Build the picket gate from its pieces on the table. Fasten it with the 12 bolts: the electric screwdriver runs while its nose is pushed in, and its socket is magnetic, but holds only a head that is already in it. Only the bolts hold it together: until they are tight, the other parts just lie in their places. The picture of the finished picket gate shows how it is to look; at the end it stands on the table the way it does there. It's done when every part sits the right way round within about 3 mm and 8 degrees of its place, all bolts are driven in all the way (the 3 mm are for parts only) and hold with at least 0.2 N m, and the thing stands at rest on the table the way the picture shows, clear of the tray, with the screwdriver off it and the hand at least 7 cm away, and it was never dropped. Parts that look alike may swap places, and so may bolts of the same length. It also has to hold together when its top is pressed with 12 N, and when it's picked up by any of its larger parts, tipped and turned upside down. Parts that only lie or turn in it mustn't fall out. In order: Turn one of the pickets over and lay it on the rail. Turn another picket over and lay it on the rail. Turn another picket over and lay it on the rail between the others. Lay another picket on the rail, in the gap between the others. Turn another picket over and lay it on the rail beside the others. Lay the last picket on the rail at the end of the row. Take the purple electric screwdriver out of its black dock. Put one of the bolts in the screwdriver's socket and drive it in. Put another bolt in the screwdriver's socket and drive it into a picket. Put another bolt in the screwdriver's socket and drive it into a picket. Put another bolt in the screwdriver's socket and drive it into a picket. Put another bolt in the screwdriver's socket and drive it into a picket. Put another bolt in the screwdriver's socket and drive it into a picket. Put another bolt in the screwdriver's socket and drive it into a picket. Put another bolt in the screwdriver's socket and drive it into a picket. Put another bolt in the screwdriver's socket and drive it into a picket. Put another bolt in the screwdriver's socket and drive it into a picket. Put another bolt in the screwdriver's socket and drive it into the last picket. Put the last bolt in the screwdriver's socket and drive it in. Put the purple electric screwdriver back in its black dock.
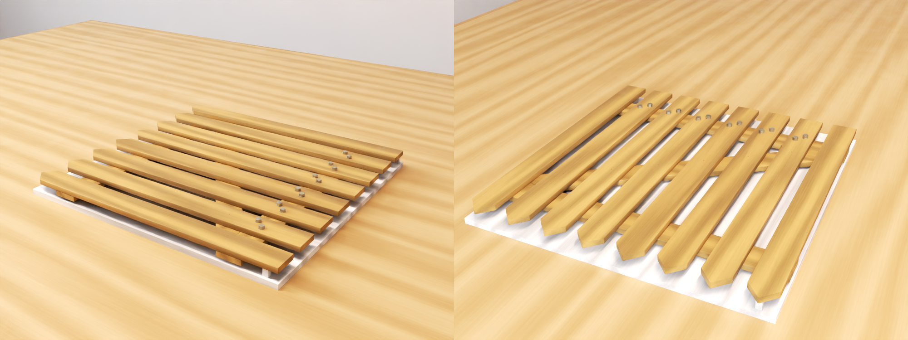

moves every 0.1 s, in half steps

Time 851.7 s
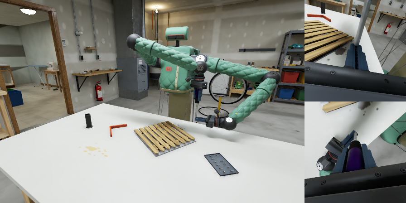C518 R581579491499600500455500590030e471482539 L581614493414506550550499587003e721545521

hold
hold
hold
hold
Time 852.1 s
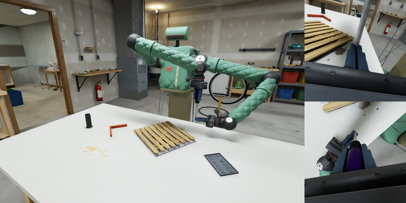C518 R581579491500600500455500590030e471482539 L581614493414506550550499587003e721545521

hold
hold
hold
hold
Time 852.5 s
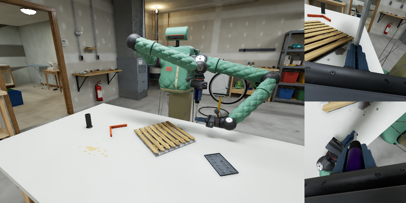C518 R581579491499600500455500590029e471482539 L581614492414506550550499587003e721545521

hold
hold
hold
hold
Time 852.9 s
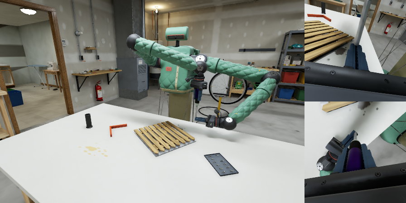C518 R581579491500600500455500590030e470482539 L581614492413506550550499587003e721545521

hold
hold
hold
hold
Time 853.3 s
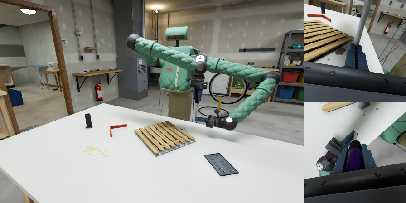C518 R581579491499600500455500590029e471482539 L581614492413506550550499587003e721545521

hold
L497494504502500500515
L497494504502500500506
hold
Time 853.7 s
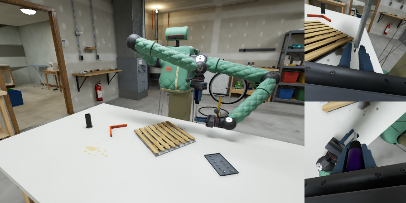C518 R581580491499600500456500590030e471482539 L581614493414506550550498587010e721545521

L502498502500500502496
L500496502500500502497
R499492504
R497486504 L500496502500500500497
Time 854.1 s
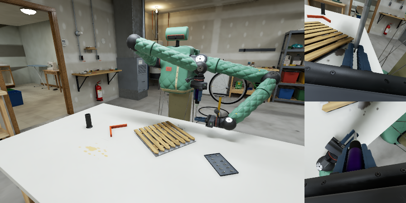C518 R581579491499600500456500590030e471482539 L581613493414505550550499587010e721545521

R497478504 L504498501500500500497
R497468504 L509500497
R491462503 L514500490499498496500
R482460501e495490503 L516496478498498489505
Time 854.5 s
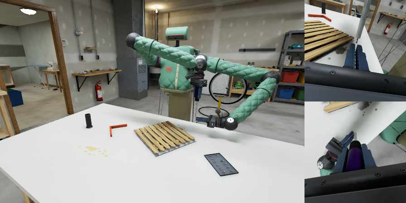C518 R580575491500600500455500590030e470480540 L582614491413506550550499587004e721544522

R464466498 L515492462498498479500
R444470494 L510492445498498467500
R421478490 L503492425498494455500
R401482487 L498494408496492442500
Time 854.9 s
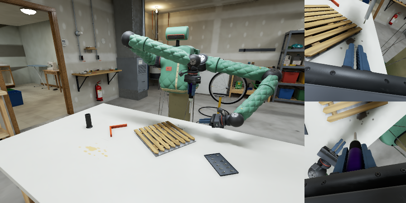C518 R566569489500600500456500590030e460477544 L585613477417530547545486588007e721541521

R395490488e434508529 L497498400495490438500
R395496488 L496502396493486436500
R398502488 L498506394491482435500
R397504488 L501510391489478433503e440506439
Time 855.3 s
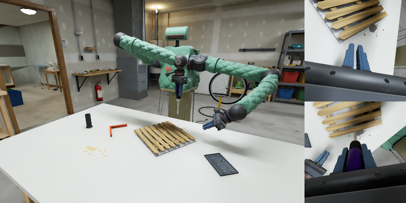C518 R544569486500600500455500590030e444478552 L584614454436568537526474593007e715541513

R395510488 L503516389487476435500
R395514488 L502520393484474438500
R398520488 L502528397484474440500
R399520486e455528527 L502530397482472442500
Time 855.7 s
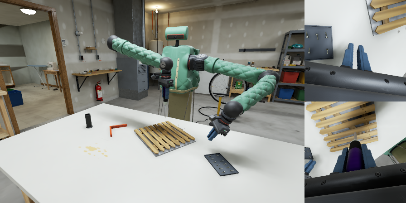C518 R522574482500600500456500590030e430482560 L584620430467592519496479598010e701542501

R399528486 L503534403479472446500e408510433
R400530489 L505538416478476451500
R402532491 L503536436483482460500
R404538491 L503536458487486471500
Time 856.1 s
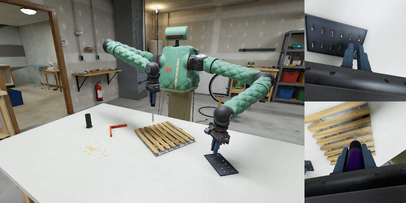C518 R501581479500600500456500590030e419487567 L585628413495600503476496597010e686543490

R414538491 L503526480493492484500
R426538493e480536509 L503516496
R446534495
R464528496
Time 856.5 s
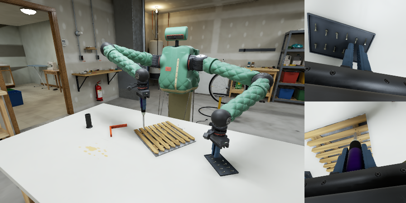C518 R487590477500600500455500590030e413492572 L585631411500600501474499596010e683545488

R482520501 L499498504
R491512503
hold
R500496502
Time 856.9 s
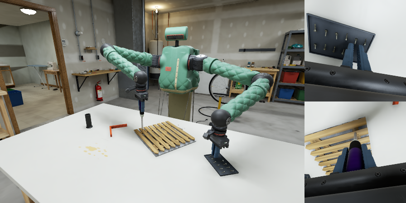C518 R485593477500600500456500590030e412495572 L585632411500600501474499597010e682545488

hold
hold
hold
hold
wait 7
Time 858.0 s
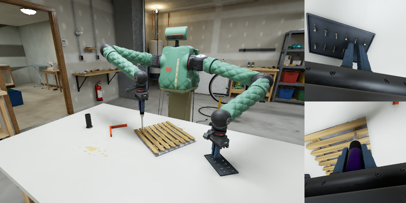C518 R485593477500600500456500590030e412495572 L585632411500600501474499597010e682545488

hold
hold
hold
hold
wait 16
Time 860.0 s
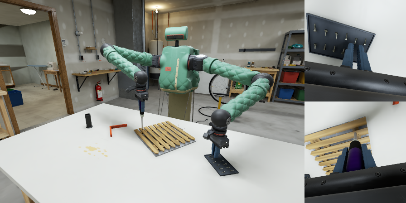C518 R485593477500600500456500590030e412495572 L585632411500600501474499597010e682545488

hold
hold
hold
hold
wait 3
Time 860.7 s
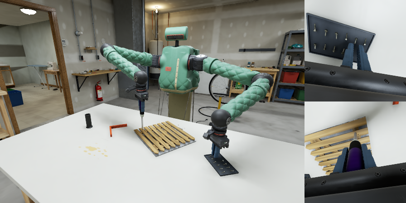C518 R485593477500600500456500590030e412495572 L585632411500600501474499597010e682545488

hold
hold
hold
hold
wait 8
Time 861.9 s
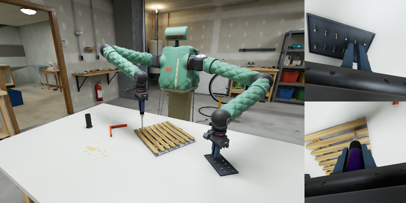C518 R485593477500600500456500590030e412495572 L585632411500600501474499597010e682545488

hold
hold
hold
hold
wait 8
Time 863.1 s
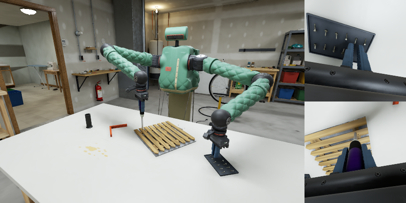C518 R485593477500600500456500590030e412495572 L585632411500600501474499597010e682545488

hold
hold
hold
hold
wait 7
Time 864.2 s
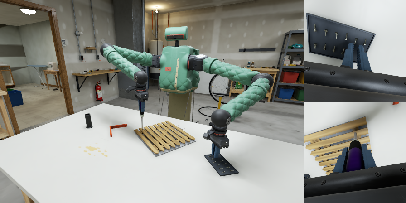C518 R485593477500600500456500590030e412495572 L585632411500600501474499597010e682545488

hold
hold
hold
hold
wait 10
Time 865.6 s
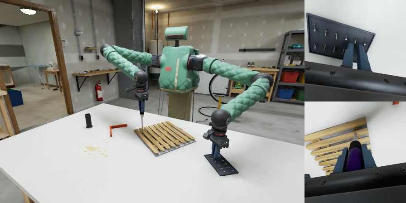C518 R485593477500600500456500590030e412495572 L585632411500600501474499597010e682545488

hold
hold
hold
hold
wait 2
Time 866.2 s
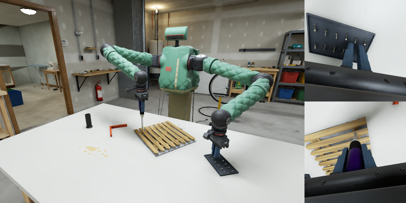C518 R485593477500600500456500590030e412495572 L585632411500600501474499597010e682545488

hold
hold
hold
hold
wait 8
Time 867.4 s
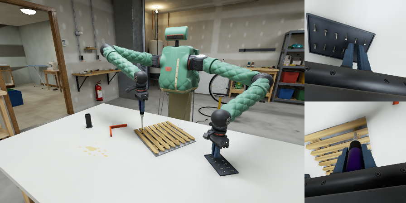C518 R485593477500600500456500590030e412495572 L585632411500600501474499597010e682545488

hold
hold
hold
hold
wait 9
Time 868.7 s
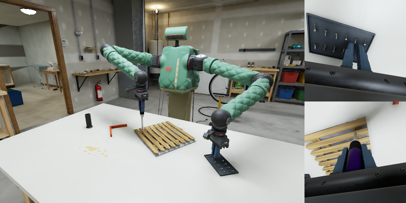C518 R485593477500600500456500590030e412495572 L585632411500600501474499597010e682545488

hold
hold
hold
hold
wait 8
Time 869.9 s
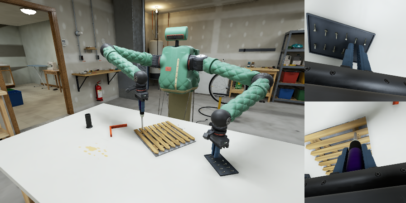C518 R485593477500600500456500590030e412495572 L585632411500600501474499597010e682545488

hold
hold
hold
hold
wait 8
